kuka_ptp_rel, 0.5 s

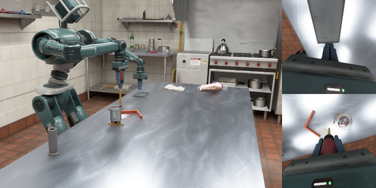R joints 86 32 -83 98 -93 95 -108, 468 -112 235, 2 -1 -100, -12 -99 0, 36. L joints 73 82 -101 88 -80 59 76, 385 486 66, 4 -19 -98, 97 -24 8, 2. Torso joints 419. Base. Camera 1095 -1598 553, -31 92 -24, 95 32 1

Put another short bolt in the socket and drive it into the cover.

R: PTP_REL {A1 -0.22, A2 -0.03, A3 -0.15, A4 -0.03, A5 -0.23, A6 -0.22, A7 -0.01}
R: GRIP(0.0)
L: PTP_REL {A1 -5.40, A2 -4.71, A3 3.36, A4 6.33, A5 11.68, A6 -7.77, A7 -32.34}
L: GRIP(3.4)
SET_torso({t1 2.4})
